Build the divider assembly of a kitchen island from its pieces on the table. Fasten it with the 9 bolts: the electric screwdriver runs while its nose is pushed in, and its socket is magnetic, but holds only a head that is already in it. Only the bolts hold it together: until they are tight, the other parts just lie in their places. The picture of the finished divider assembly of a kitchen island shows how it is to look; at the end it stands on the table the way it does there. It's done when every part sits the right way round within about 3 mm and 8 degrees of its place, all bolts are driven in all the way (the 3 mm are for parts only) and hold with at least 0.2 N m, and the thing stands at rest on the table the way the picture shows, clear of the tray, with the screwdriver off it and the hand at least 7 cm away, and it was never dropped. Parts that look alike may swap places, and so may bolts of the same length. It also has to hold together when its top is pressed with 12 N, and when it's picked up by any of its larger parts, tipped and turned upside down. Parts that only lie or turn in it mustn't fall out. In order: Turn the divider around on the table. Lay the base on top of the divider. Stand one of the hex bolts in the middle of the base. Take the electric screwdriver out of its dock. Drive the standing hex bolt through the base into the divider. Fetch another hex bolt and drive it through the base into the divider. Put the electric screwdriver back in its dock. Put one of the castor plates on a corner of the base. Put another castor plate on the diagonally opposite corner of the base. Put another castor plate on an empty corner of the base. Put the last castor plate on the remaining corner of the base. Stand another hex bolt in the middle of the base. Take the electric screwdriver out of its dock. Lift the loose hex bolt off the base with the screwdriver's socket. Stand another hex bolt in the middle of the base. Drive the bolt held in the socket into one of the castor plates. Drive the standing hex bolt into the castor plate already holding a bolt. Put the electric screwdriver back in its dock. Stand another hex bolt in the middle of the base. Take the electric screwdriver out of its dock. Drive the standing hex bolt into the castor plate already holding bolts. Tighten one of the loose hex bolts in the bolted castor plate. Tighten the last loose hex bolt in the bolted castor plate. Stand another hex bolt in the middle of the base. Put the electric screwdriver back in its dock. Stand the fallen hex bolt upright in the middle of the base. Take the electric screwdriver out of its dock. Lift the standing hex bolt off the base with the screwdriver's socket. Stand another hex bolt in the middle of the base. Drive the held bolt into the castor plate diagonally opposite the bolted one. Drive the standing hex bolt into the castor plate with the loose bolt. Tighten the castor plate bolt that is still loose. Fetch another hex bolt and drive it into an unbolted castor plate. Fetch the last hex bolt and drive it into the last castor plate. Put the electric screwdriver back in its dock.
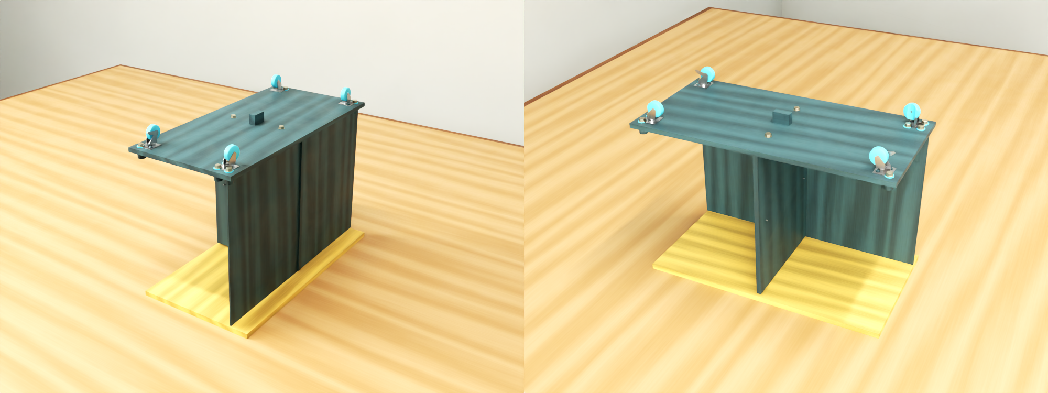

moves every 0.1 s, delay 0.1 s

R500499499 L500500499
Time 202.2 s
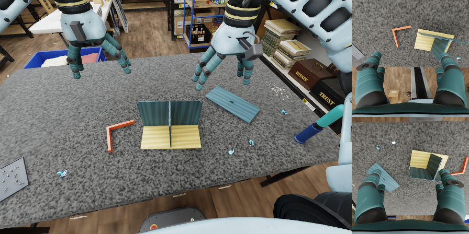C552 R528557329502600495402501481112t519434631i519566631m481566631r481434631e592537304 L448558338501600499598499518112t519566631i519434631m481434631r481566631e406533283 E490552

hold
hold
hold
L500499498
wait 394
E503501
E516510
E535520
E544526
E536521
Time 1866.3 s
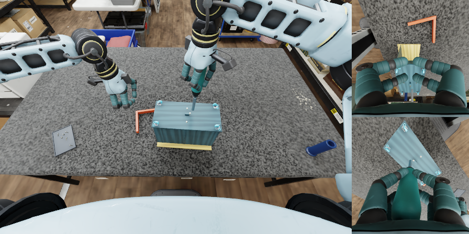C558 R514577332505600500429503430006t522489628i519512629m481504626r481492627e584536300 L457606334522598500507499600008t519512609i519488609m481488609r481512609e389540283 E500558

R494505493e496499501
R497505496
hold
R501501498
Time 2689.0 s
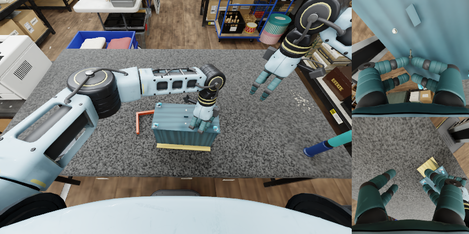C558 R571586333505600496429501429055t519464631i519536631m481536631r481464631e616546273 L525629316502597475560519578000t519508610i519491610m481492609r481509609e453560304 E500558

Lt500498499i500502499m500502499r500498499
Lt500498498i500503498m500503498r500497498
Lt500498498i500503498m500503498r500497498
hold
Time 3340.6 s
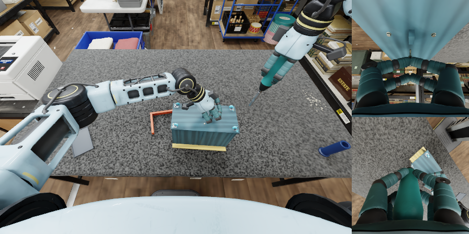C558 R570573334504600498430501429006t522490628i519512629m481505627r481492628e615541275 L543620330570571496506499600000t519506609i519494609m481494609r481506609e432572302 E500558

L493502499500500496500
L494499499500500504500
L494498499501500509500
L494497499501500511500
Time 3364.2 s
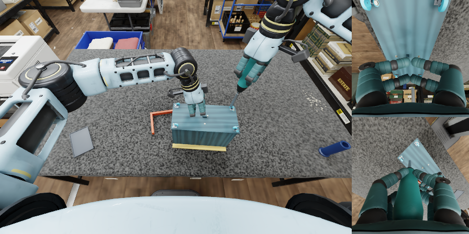C558 R549574333504600498430501429006t522490628i519512629m481505627r481492628e608540284 L521616333538592499506499600000t519509607i519493606m481493607r481506606e432557305 E500558

R460521498 L434505507498500478500i500502500
R469522498 L439511507498500478500t500498500i500502500m500503499r500497499
R478518497m500475482 L445519507498500480500t500498499i500503499m500504498
R487510497501501501500 L453528506499500486500t500498499m500504498r500496498
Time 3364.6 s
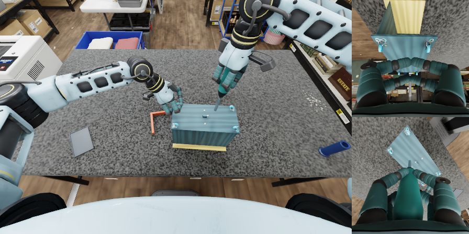C558 R536580333504600497430501429006t522490628i519512629m481505627r481492628e601541291 L502618336559580497506499600000t519508607i519494607m481493607r481506607e407564296 E500558

R495504497 L461537505499500492500t500498499
L469546504i500503499m500504498e492516485
L477554503t500498499
L483562502
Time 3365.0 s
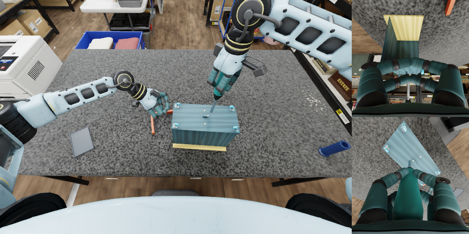C558 R534583332504600498429501430006t522490628i519512629m481505627r481492628e600543292 L490630338567574496506500600000t519507607i519495607m481494607r481506607e398571287 E500558

L488567501t500497499r500496498
L492568500501499500500
L500561499i500503498m500504498
L510549497m500505498
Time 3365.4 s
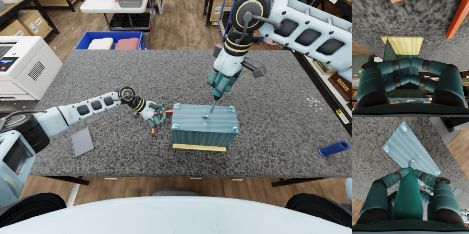C558 R534583332503600498429501430006t522490628i519512629m481505627r481492628e600543292 L486651339568574496506500600000t519507608i519495607m481494607r481506608e402579285 E500558

L522537497i500504498r500495497
L533527497t500497498m500505497
L541521497r500495497
L546517495
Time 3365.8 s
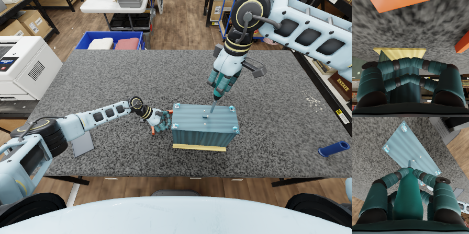C558 R534583332503600498429501430006t522490628i519512629m481505627r481492628e600543292 L493663338568573496506500600000t519507608i519495607m481494608r481506608e410587286 E500558

L547515494
L544514494
L539512495
L532509496
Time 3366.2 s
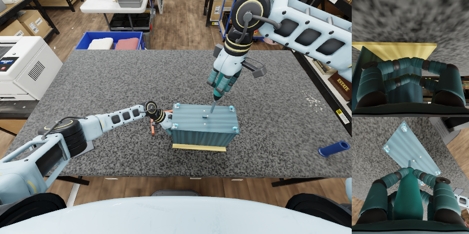C558 R534583332503600498429501430006t522490628i519512629m481505627r481492628e600543292 L508669337568574496506500600000t519507608i519495607m481494608r481506608e421590289 E500558

L524505497
hold
L506500498
hold
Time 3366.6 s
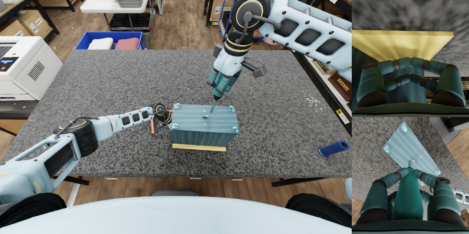C558 R534583332503600498429501430006t522490628i519512629m481505627r481492628e599543292 L515671336567574497506500600000t519507608i519495607m481494608r481506608e429592290 E500558

hold
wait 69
R498498497
R494499494500499500500
R491501490
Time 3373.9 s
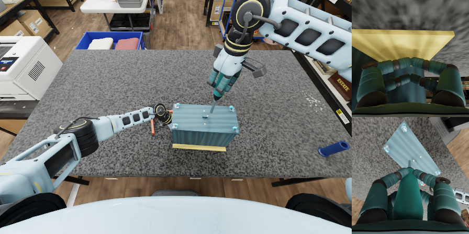C558 R534583332503600498429501430006t522490628i519512629m481505627r481492628e599543292 L515671336567574497506499600000t519507608i519495607m481494608r481506608e429592290 E500558

R491504491
R493505493
R496504496
R498502497
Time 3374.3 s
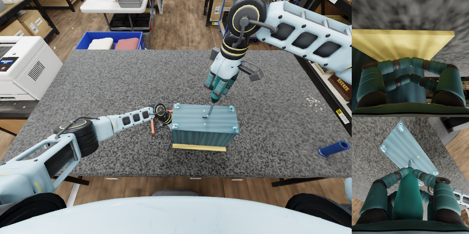C558 R532585330503600498430501429006t522490628i519512629m481505627r481492628e599543293 L515671336567574497506499600000t519507608i519495607m481494608r481506608e429592290 E500558

hold
hold
hold
hold
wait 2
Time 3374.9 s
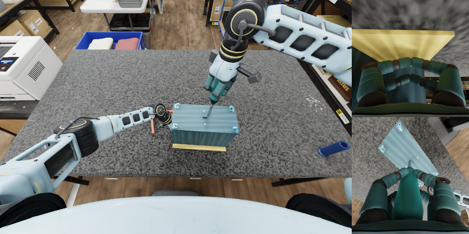C558 R531586330503600498430501429006t522490628i519512629m481505627r481492628e599544293 L515671336567574497506499600000t519507608i519495607m481494608r481506608e429592290 E500558

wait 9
R500500499
hold
hold
hold
hold
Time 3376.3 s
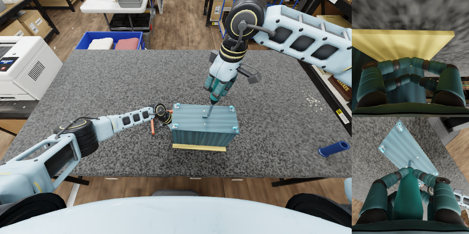C558 R532586330503600498430501429006t522490628i519512629m481505627r481492628e599544293 L515671336567574497506499600000t519507608i519495607m481494608r481506608e429592290 E500558

hold
hold
hold
hold
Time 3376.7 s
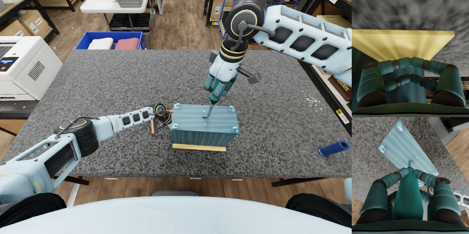C558 R532586330503600498430501429006t522490628i519512629m481505627r481492628e599544293 L515671336567574497506499600000t519507608i519495607m481494608r481506608e429592290 E500558

hold
hold
hold
hold
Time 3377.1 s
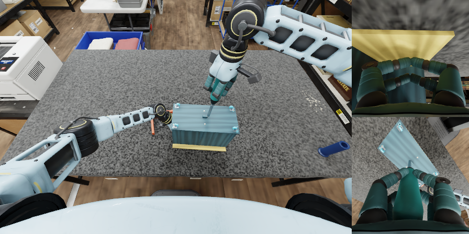C558 R532586330503600498430501429006t522490628i519512629m481505627r481492628e599544293 L515671336567574497506499600000t519507608i519495607m481494608r481506608e429592290 E500558

hold
hold
R499498498
R499497498
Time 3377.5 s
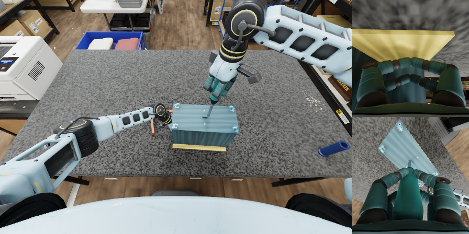C558 R532586330503600498430501429006t522490628i519512629m481505627r481492628e599544293 L515671336567574497506499600000t519507608i519495607m481494608r481506608e429592290 E500558

hold
hold
hold
R498498499
hold
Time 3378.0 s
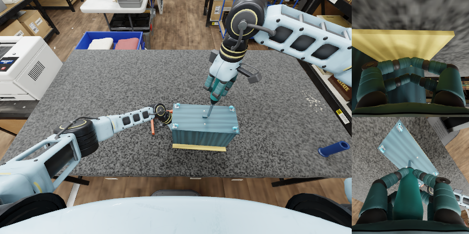C558 R531586330503600498430501429006t522490628i519512629m481505627r481492628e599544293 L515671336567574497506499600000t519507608i519495607m481494608r481506608e429592290 E500558

hold
hold
R499498498
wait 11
R500499499
hold
hold
hold
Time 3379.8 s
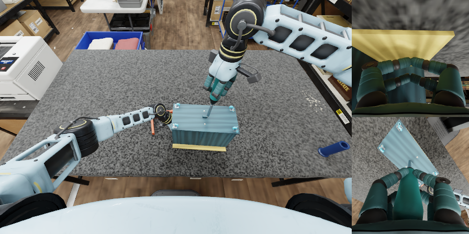C558 R531586330503600498430501429006t522490628i519512629m481505627r481492628e599544293 L515671336567574497506499600000t519507608i519495607m481494608r481506608e429592290 E500558

hold
hold
hold
hold
hold
hold
hold
hold
hold
hold
hold
hold
R499498499
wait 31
R499498498
hold
hold
hold
hold
hold
hold
hold
hold
hold
hold
hold
hold
hold
hold
hold
hold
R499499499
R499500499
hold
hold
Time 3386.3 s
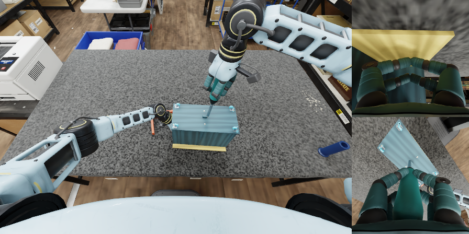C558 R531586330503600498430501429006t522490628i519512629m481505627r481492628e599544293 L515671336567574497506499600000t519507608i519495607m481494608r481506608e429592290 E500558

R500499498
hold
hold
hold
hold
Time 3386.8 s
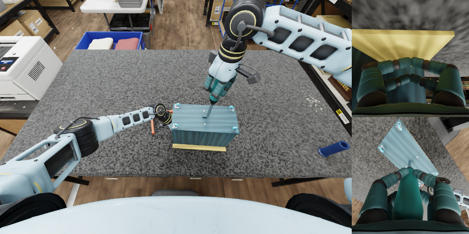C558 R531586330503600498430501429006t522490628i519512629m481505627r481492628e599544293 L515671336567574497506499600000t519507608i519495607m481494608r481506608e429592290 E500558

hold
hold
hold
hold
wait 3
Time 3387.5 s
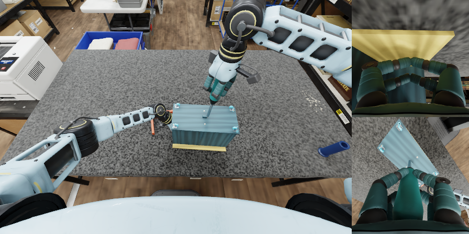C558 R531586330503600498430501429006t522490628i519512629m481505627r481492628e599544293 L515671336567574497506499600000t519507608i519495607m481494608r481506608e429592290 E500558

hold
R499499499
hold
R498499499
R498499499
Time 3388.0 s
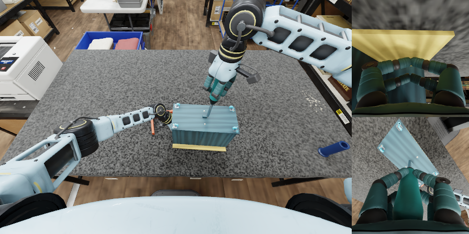C558 R531586330503600498430501429006t522490628i519512629m481505627r481492628e599544293 L515671336567574497506499600000t519507608i519495607m481494608r481506608e429592290 E500558

hold
R498499499
R498500499
R498501499
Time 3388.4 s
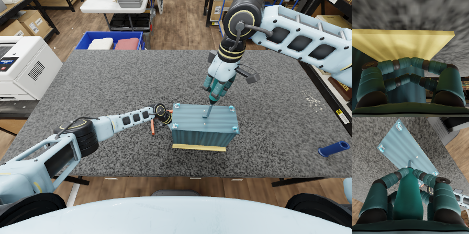C558 R531586330504600498430501429006t522490628i519512629m481505627r481492628e598544293 L515671336567574497506499600000t519507608i519495607m481494608r481506608e429592290 E500558

R499502499
R499503499
R498505499500500500500
R498505499
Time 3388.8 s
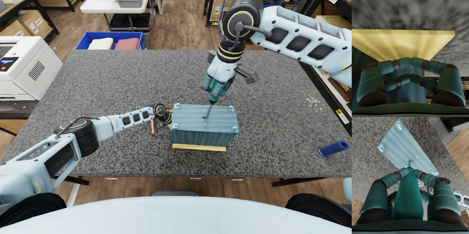C558 R530587330504600498430501429006t522490628i519512629m481505627r481492628e598544294 L515671337567574497506499600000t519507608i519495607m481494608r481506608e429592290 E500558

R499505499
hold
hold
R499503499
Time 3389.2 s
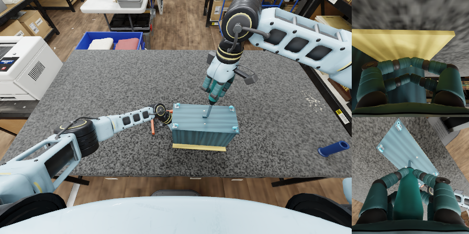C558 R530587330504600498430501429006t522490628i519512629m481505627r481492628e598544294 L515671337567574497506499600000t519507608i519495607m481494608r481506608e429592290 E500558

hold
hold
hold
hold
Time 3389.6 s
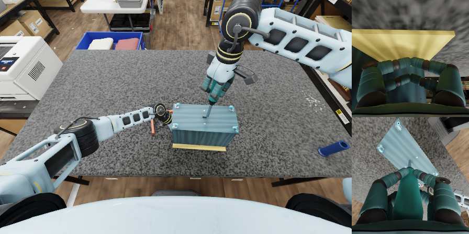C558 R530587330504600497430501429006t522490628i519512629m481505627r481492628e598544294 L515671337567574497506499600000t519507608i519495607m481494608r481506608e429592290 E500558

hold
hold
hold
hold
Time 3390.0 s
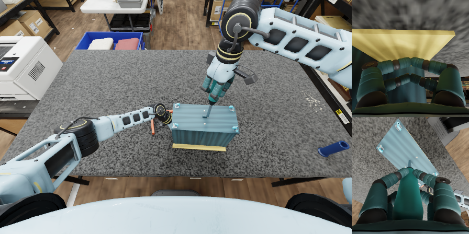C558 R530587330504600497430501429006t522490628i519512629m481505627r481492628e598544294 L515671337567574497506499600000t519507608i519495607m481494608r481506608e429592290 E500558

hold
hold
hold
R500503499
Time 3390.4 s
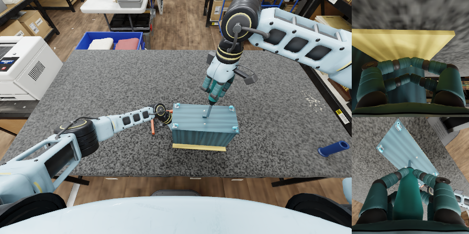C558 R530587330504600497430501429006t522490628i519512629m481505627r481492628e598544294 L515671337567574497506499600000t519507608i519495607m481494608r481506608e429592290 E500558

hold
hold
R499503500
hold
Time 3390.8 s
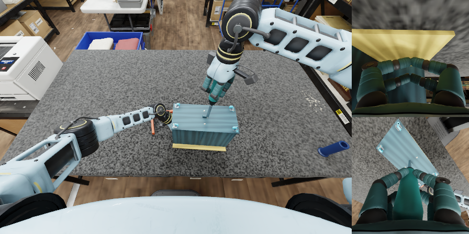C558 R530587330504600497430501429006t522490628i519512629m481505627r481492628e598544294 L515671337567574497506499600000t519507608i519495607m481494608r481506608e429592290 E500558

hold
hold
R499503499
hold
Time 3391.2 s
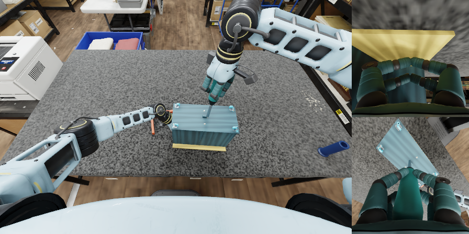C558 R530587330504600497430501429006t522490628i519512629m481505627r481492628e598544294 L515671337567574497506499600000t519507608i519495607m481494608r481506608e429592290 E500558

hold
hold
R500502500
hold
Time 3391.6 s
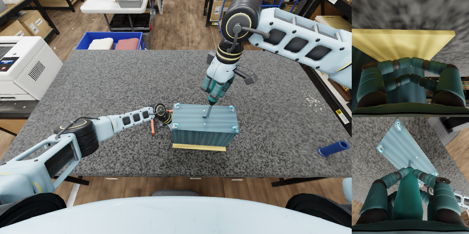C558 R530587330504600497430501429006t522490628i519512629m481505627r481492628e598544294 L515671337567574497506499600000t519507608i519495607m481494608r481506608e429592290 E500558

hold
hold
R501503499
hold
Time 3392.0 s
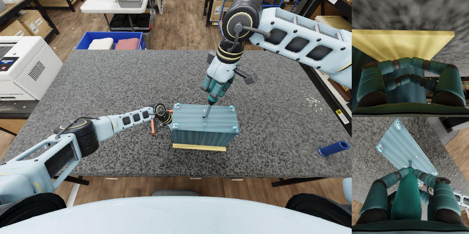C558 R530587330503600497430500429006t522490628i519512629m481505627r481492628e598544294 L515671337567574497506499600000t519507608i519495607m481494608r481506608e429592290 E500558

hold
hold
hold
hold
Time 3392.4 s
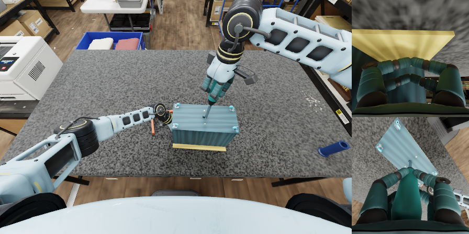C558 R530587330503600498430500429006t522490628i519512629m481505627r481492628e598544294 L515671337567574497506499600000t519507608i519495607m481494608r481506608e429592290 E500558

R501503498
hold
R500503498
hold
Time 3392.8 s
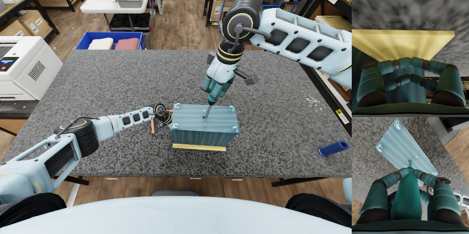C558 R530587330503600498430500429006t522490628i519512629m481505627r481492628e598544294 L515671337567574497506499600000t519507608i519495607m481494608r481506608e429592290 E500558

R501503501
R501503502
hold
R501503500
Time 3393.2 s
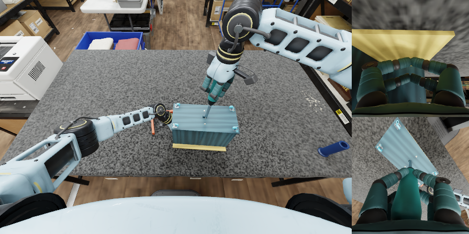C558 R530587330503600498430500429006t522490628i519512629m481505627r481492628e598544294 L515671337567574497506499600000t519507608i519495607m481494608r481506608e429592290 E500558

R501503497
hold
R501503498
hold
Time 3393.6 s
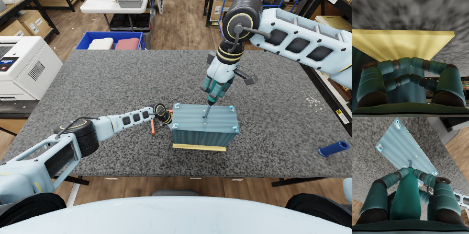C558 R530587330503600498430500429006t522490628i519512629m481505627r481492628e598544294 L515671337567574497506499600000t519507608i519495607m481494608r481506608e429592290 E500558

hold
hold
hold
hold
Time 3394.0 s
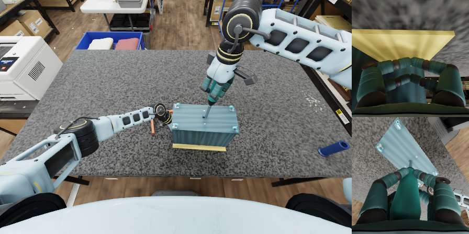C558 R530588330503600498430501429006t522490628i519512629m481505627r481492628e598544294 L515671337567574497506499600000t519507608i519495607m481494608r481506608e429592290 E500558

hold
hold
hold
hold
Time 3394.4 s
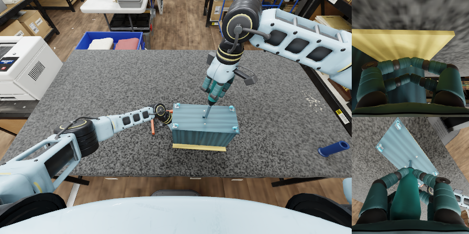C558 R530588330503600498430501429006t522490628i519512629m481505627r481492628e598544294 L515671337567574497506499600000t519507608i519495607m481494608r481506608e429592290 E500558

R500501499
R501499499
R502498499
R502497499
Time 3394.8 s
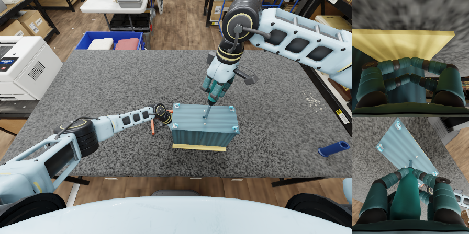C558 R530587330503600498430501429006t522490628i519512629m481505627r481492628e598544294 L515671337567574497506499600000t519507608i519495607m481494608r481506608e429592290 E500558

R501497499
R501497499
hold
hold
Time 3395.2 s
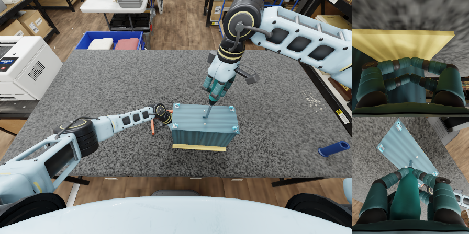C558 R531587330503600498430501429006t522490628i519512629m481505627r481492628e598544293 L515671336567574497506499600000t519507608i519495607m481494608r481506608e429592290 E500558

hold
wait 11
R499493499
R499486498
R506481494501500499500
